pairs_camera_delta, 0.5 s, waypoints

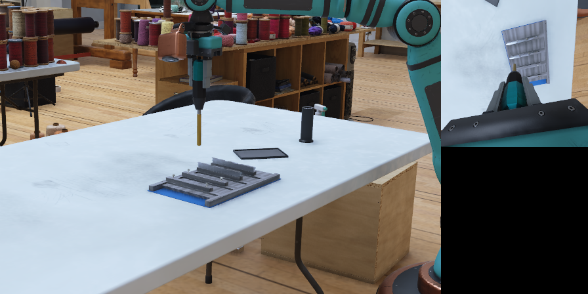R -54 -168 1894, -1 97 26, 81 16 -57, 33. Base. Camera 572, 2 -97 -25

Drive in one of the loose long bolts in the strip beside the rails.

position x=-32 y=+50 z=-29 rotation rx=-0.6 ry=+0.4 rz=+0.4 grip=-10 | base forward=+0 left=+0 turn_left=+0.0
